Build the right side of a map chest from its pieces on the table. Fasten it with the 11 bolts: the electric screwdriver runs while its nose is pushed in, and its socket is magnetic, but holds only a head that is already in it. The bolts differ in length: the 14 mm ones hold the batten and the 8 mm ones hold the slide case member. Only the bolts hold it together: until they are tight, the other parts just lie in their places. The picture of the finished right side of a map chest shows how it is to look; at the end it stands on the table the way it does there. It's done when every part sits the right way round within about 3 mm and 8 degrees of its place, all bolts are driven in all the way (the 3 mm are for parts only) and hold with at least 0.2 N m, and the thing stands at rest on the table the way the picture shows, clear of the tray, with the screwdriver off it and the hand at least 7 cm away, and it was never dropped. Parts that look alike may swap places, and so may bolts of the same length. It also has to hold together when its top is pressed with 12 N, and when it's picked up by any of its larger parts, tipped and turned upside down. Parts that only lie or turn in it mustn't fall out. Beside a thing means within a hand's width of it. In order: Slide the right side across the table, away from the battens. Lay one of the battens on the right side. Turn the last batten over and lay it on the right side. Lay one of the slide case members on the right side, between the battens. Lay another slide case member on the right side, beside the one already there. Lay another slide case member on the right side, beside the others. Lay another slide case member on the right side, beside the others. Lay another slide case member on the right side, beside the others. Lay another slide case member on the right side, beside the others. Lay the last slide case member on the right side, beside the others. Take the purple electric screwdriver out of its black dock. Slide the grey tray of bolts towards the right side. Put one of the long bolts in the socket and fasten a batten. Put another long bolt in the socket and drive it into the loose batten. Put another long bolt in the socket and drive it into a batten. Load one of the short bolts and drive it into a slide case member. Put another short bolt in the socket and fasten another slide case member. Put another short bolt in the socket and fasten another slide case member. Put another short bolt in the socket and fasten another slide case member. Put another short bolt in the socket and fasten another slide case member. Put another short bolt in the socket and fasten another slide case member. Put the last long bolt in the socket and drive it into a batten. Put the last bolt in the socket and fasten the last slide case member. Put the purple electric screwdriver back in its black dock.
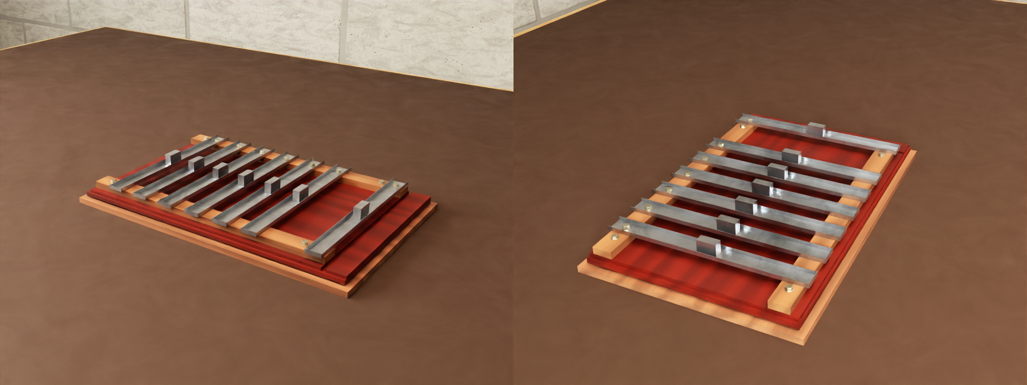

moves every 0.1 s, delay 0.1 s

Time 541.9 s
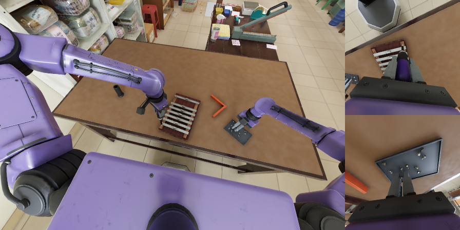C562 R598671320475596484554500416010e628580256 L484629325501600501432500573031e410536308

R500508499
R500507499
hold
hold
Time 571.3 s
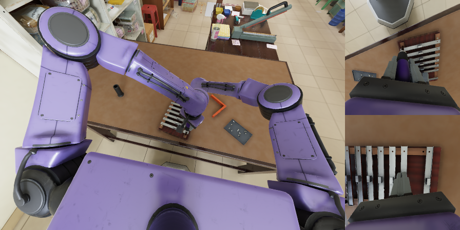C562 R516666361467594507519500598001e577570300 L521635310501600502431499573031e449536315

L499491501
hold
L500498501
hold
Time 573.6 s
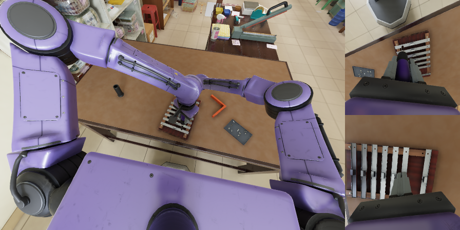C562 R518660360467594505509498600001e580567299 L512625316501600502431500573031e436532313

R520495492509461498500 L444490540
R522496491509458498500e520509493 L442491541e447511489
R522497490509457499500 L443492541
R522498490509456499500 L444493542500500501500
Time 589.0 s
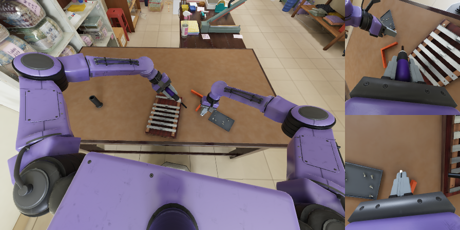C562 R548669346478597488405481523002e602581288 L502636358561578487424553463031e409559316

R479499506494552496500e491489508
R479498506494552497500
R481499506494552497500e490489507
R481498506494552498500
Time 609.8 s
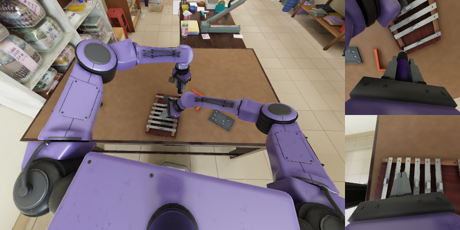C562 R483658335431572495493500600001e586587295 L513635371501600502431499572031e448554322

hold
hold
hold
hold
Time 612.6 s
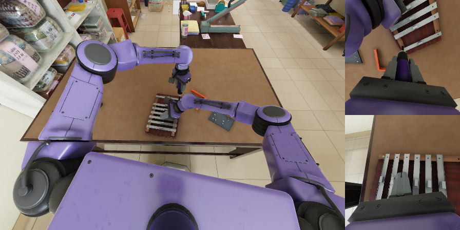C562 R483664336431572495493500600001e584591295 L513636371501600502431499572031e448555323

hold
hold
hold
hold
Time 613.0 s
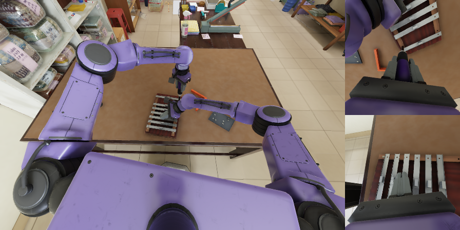C562 R483664336431572495493500600001e584591295 L513636371501600502431499572031e448555323

hold
hold
hold
L499505501
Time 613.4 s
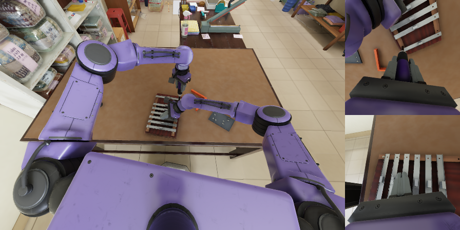C562 R483664336431572495493500600001e584591295 L513636371501600502431499572031e448555323

hold
hold
hold
hold
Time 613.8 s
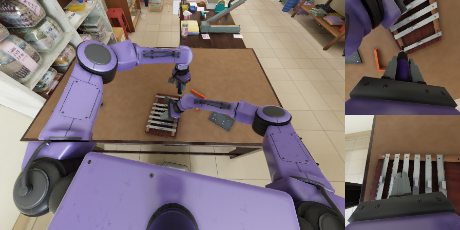C562 R483664336431572495493500600001e584591295 L512636371501600502431499573031e448555323

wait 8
R500503500 L499502501
R500505500 L499500501
L499498501
L500497501
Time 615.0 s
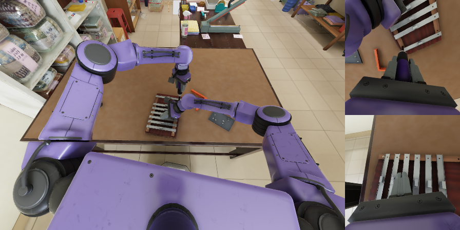C562 R483664336431572495493500600001e584591295 L512636371501600502431499573031e448555323

L500496501
L500494501
L499491501
L499489501
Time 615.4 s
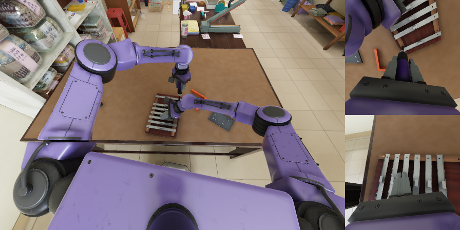C562 R483664336430572495493500600001e584591294 L512635371501600502431499573031e448554322

hold
hold
L500499501
hold
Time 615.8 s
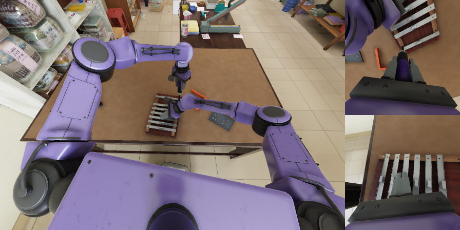C562 R483664336430572495493500600001e584591295 L512633371501600502431499573031e447553322

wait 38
R500503500 L500495501
R500500500 L501487501
R501495501501500499500 L501483501
R502488501501499499500e504493500
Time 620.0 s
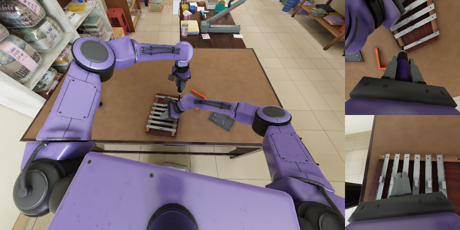C562 R483664336430572495493500600001e584591295 L512632371501600502431499572031e447552322

R508481501504497498500
R517479500507493497500
R530482500513489495500
R543489499518483493500e531483491 L500499500
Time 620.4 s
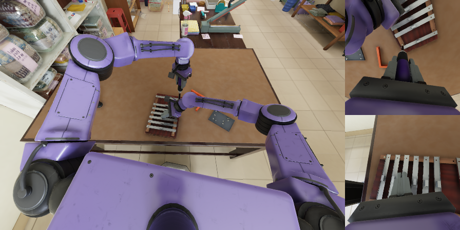C562 R485660336432573496490497599001e586588294 L512629371501600502431499573031e448551321

R555496500522478490509
R563501500524474488500e537489482
R567503501525472487500
R568503502525470486500
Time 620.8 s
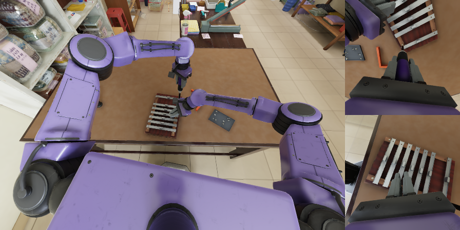C562 R501656336440580499469477592010e597581291 L512628371501600502431499573031e447550321

R568504501524469486500e534491477
R568503500523468485500
R569503500522468485500e531494474
R570504501521467484500
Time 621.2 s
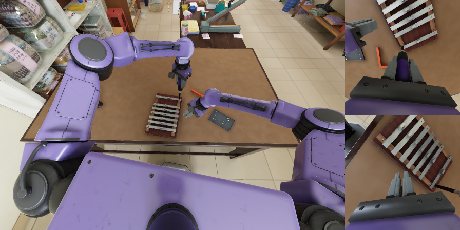C562 R523657337452588504437462568010e608578284 L512628371501600502431499573031e448550321

R570505501519466483500e526496473
R568505501518466482500
R567505501516466482500
R567505501515465482500e520497474
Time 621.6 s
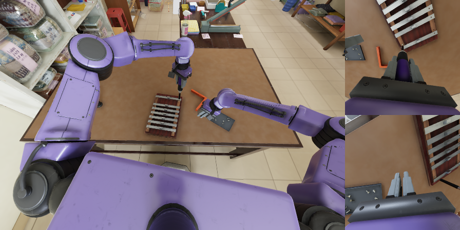C562 R545659337466593510412464530010e617576275 L512628371501600502431499573031e447550321

R567505499513465481500
R567506498512466481500
R562508498510469482500
R553513499508473485500
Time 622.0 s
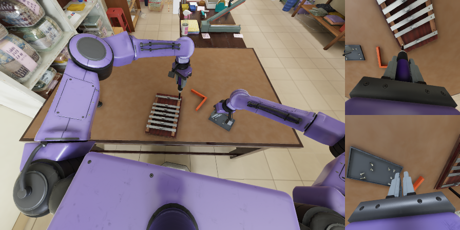C562 R566660337480597515402482489010e623575266 L512628371501600502431499573031e447550321

R540517500506479488500e506506488
R527520500504486492500
R515519500502492495500
R507516500
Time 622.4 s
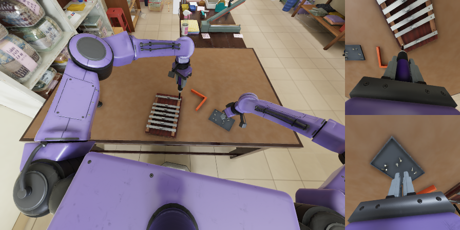C562 R581665337490598519407498463010e626576261 L512628371501600502431499573031e447550321

R503511500
hold
hold
hold
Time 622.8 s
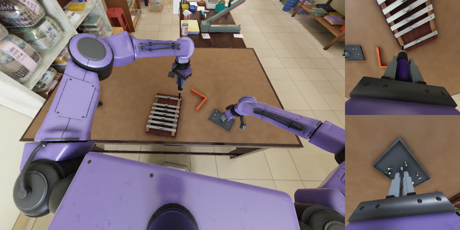C562 R583669337491598519408500460010e626577262 L512628371501600502431499573031e447550321

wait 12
R499501500
R499503499
R499506499
R499508500
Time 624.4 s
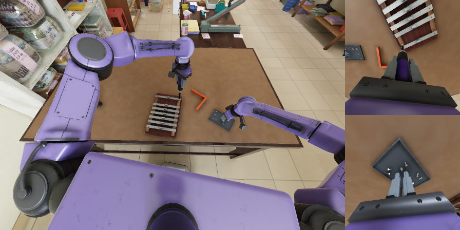C562 R583670337491598519408500460010e625577262 L512628371501600502431499573031e447550321

R499509500
R499507500
hold
hold
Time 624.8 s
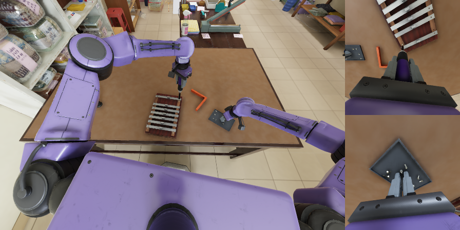C562 R583672337491598519408500460010e625578263 L512628371501600502431499573031e447550321

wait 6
R500500500
hold
R500500500500500500490
hold
hold
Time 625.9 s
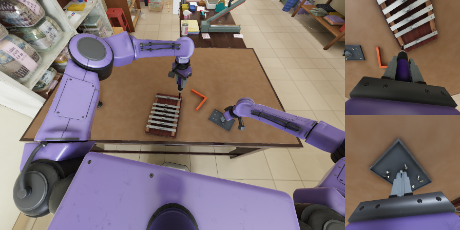C562 R583673337491598519408500460002e625579263 L512628371501600502431499573031e447550321

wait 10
R500499499 L499499499500498499500
R500497499 L498498498499495497500
R498494500500503500500 L495497496498490494500
R495491501500507502500 L492496494496483490500
R488490502498513504500 L489496491494476486500
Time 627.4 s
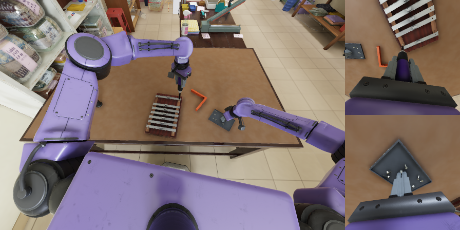C562 R583672337491598519408500460002e625578263 L512628371504600501428502569031e445550321

R481490503497521507500e496500506 L487497489491469483500
R474492506495530510500 L486498487488465481500e452499496
R467494508493538512500 L485500486485464480500
R462497511492544514500 L485502485483464480500
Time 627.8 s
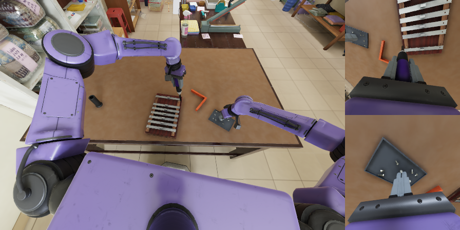C562 R578670338489598518402493480002e624578265 L508628368521598497412520544031e434548320

R458498513491546515500 L485502485480464481500
R457499513490547515500e482502524 L487504485478465482500
R458498512489547514500 L489507486477468483500
R459498511488548514500e481503521 L493510487479473485500e470520494
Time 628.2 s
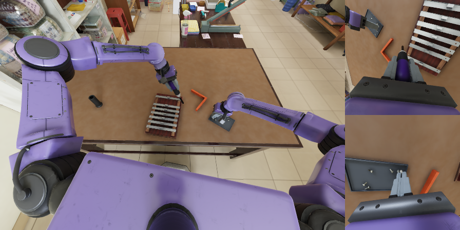C562 R565669342482597516407478530002e619579272 L504629363544589491410544500031e419550318

R460498511487547514500 L497512489483479488500
R461499510486547514500 L500511492487486492500
R460499510485547513500e479503520 L501510495492492495500
R459499510484547513500 L502506497496496498500
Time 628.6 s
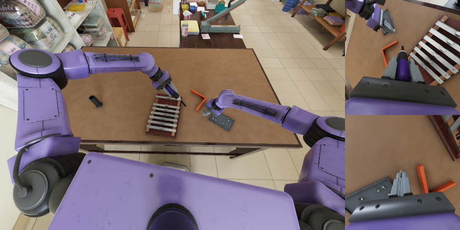C562 R552669346475596513440474575002e613580279 L502633359559580487422553467031e410557316

R459498510483546512500
R460497509483544512500e478501518
R464497508484539510500
R471498506487533508500
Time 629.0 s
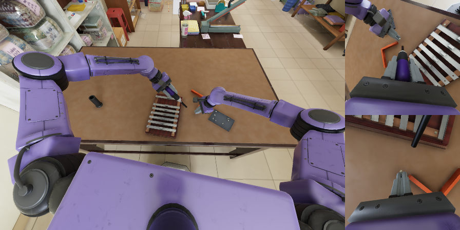C562 R539668349468594510489486598002e605580285 L503635359561578487424553462031e410558316

R479498505490524506500e487502508 L500499500500500499500
R486499503494516504500
hold
R497500500499504501500
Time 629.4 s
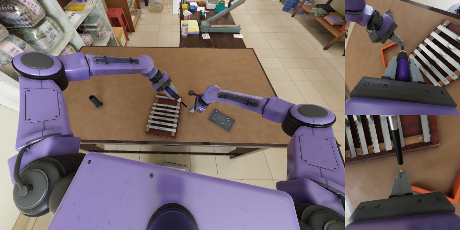C562 R531668351463593509521499598002e601580289 L503635359561578487424553462031e410558316

hold
hold
hold
hold
hold
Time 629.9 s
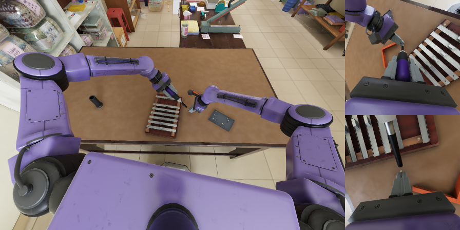C562 R530668351463592509524500597002e600581289 L503635359562578487424554462031e410558316

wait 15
R498498501
R497495502
R495492503
R494491503
R494491502
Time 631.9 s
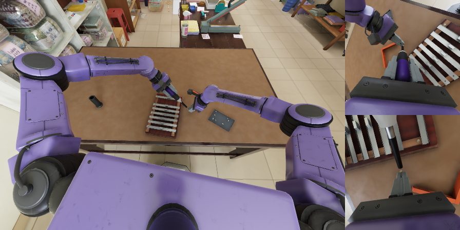C562 R529667352463592509524500597002e600580289 L503635359562578487424554462031e410558316

R494491501
R495492500
R497494500
R498496501
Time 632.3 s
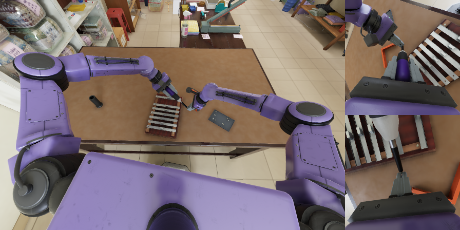C562 R527664352463592509524500597002e599579290 L503635359562578487424554462031e410558316

R499498502
hold
R498499501
R498499499
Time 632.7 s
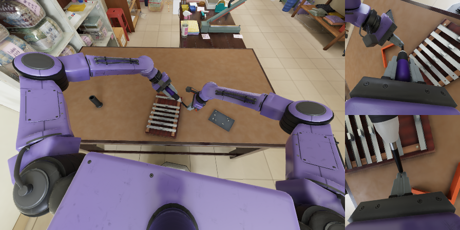C562 R527664353463592509524500597002e598578291 L502635359562578487424554462031e410558316

R498499497
R500498496
R501497497
R502496498
